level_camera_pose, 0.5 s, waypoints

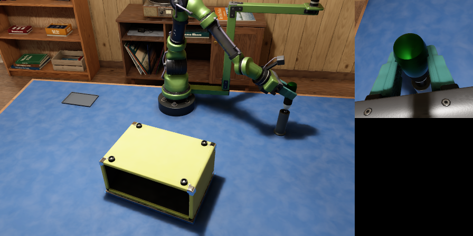R 409 618 953, 85 53 4, 4 0 -100, 37. Camera 814, -1 61 79, 100 1 0
R602654488585553504504500400037

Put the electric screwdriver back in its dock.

R602659488584554504505500400000
